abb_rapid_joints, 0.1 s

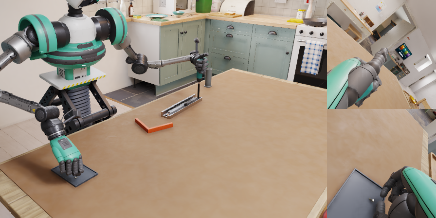R joints 33 67 -39 96 52 -50 25, 532 -392 25, -4 -4 -100, 100 1 -5, 1, tips 18 36 106, 18 59 108, 6 44 74, -10 40 66, -22 39 59. L joints 5 33 38 86 117 -81 14, 445 412 229, 12 -99 1, -99 -12 -1, 0, tips 65 -96 79, 21 -45 80, 5 -43 81, -11 -36 78, -29 -50 77. Torso joints 237. Base. Camera 1334 -843 658, -60 69 -41, 75 66 1
T_ROB_R: MoveAbsJ [33.2,67.3,-39.3,95.5,52.3,-49.6,25.2], vmax, fine, tool0;
T_ROB_R: g_MoveTo 0.7;
T_ROB_R: Set_thumb [17.5,35.7,106.2];
T_ROB_R: Set_index [18.2,59.1,108.2];
T_ROB_R: Set_middle [6.1,43.6,74.2];
T_ROB_R: Set_ring [-10.2,39.9,65.7];
T_ROB_R: Set_little [-21.6,39.1,59.2];
T_ROB_L: MoveAbsJ [4.8,33.1,38.0,85.9,116.7,-81.1,13.7], vmax, fine, tool0;
T_ROB_L: g_MoveTo 0.0;
T_ROB_L: Set_thumb [64.7,-95.6,79.3];
T_ROB_L: Set_index [21.5,-44.9,79.9];
T_ROB_L: Set_middle [4.9,-43.1,80.6];
T_ROB_L: Set_ring [-11.1,-36.4,77.6];
T_ROB_L: Set_little [-29.2,-50.1,77.1];
Set_torso [237.3];
Set_base [0.0,0.0,0.0];

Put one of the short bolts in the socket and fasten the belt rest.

T_ROB_R: MoveAbsJ [33.2,67.4,-39.3,95.6,52.4,-49.6,25.2], vmax, fine, tool0;
T_ROB_R: Set_thumb [17.5,35.5,106.1];
T_ROB_R: Set_index [18.1,58.8,108.1];
T_ROB_R: Set_middle [5.7,44.0,73.9];
T_ROB_R: Set_ring [-10.0,40.2,65.7];
T_ROB_R: Set_little [-21.5,39.1,59.3];
T_ROB_L: MoveAbsJ [5.1,33.2,38.0,86.0,116.9,-81.2,14.3], vmax, fine, tool0;
T_ROB_L: Set_thumb [64.4,-95.5,79.7];
T_ROB_L: Set_index [21.5,-44.5,77.3];
T_ROB_L: Set_middle [4.9,-43.8,77.4];
T_ROB_L: Set_ring [-11.1,-36.6,72.7];
T_ROB_L: Set_little [-29.2,-49.2,76.1];
